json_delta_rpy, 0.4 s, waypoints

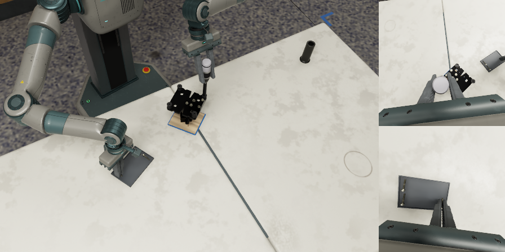R 667 -356 778, 4 -12 -99, 33 -94 12, 4. L 643 66 1022, 34 -3 -94, -9 -100 0, 33. Base. Camera 1322 -527 2128, -42 32 -85, 59 81 1

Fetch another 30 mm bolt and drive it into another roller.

{"right": {"position": {"x": 2.9, "y": 17.5, "z": 48.5}, "rotation": {"roll": 4.0, "pitch": 0.9, "yaw": -8.3}, "grip": 0.00}, "left": {"position": {"x": -0.3, "y": 0.2, "z": -6.0}, "rotation": {"roll": -0.1, "pitch": 0.2, "yaw": 0.4}, "grip": 0.14}, "base": {"forward": 0.3, "left": -0.2, "turn_left": 0.0}}
